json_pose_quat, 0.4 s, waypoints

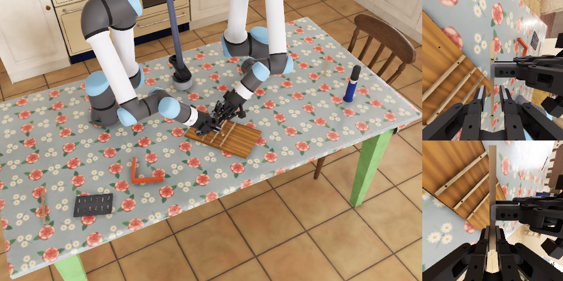R 478 -37 890, 0 71 -71, -1 71 71, 9. L 437 -5 890, 0 -71 -71, 0 -71 71, 26. Camera 1603 -565 2151, -62 28 -73, 42 91 -1
{"right": {"position": [0.478, -0.037, 0.890], "rotation": [0.003, -0.004, 0.923, 0.384], "gripper": 0.009}, "left": {"position": [0.437, -0.005, 0.890], "rotation": [0.382, 0.924, -0.002, -0.001], "gripper": 0.026}}

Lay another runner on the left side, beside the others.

{"right": {"gripper": 0.000}, "left": {"rotation": [0.384, 0.923, -0.002, 0.000], "gripper": 0.000}}
